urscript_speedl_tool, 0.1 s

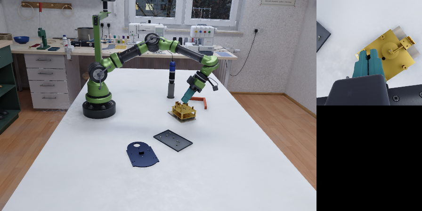R 152 463 1126, -52 85 -9, -6 6 100, 6. Camera 571, 2 41 91, 100 -4 0

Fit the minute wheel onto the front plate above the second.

speedl(in_tool([-0.044, 0.014, 0.042, 0.00, 0.00, 0.00]), a=5)
rq_move(242)
